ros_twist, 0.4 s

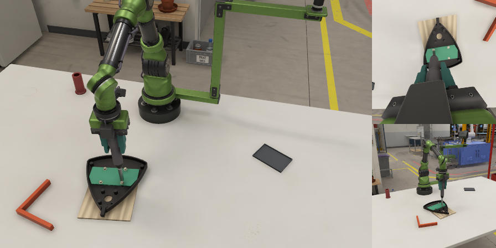R 402 0 186, -1 -1 -100, 20 -98 0, 34. Camera 1006 356 878, -72 -18 -67, -24 97 0

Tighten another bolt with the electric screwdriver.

twist: {linear: {x: -0.001, y: 0.001, z: -0.002}, angular: {x: 0.00, y: 0.00, z: 0.00}}
gripper: {position: 0.000}
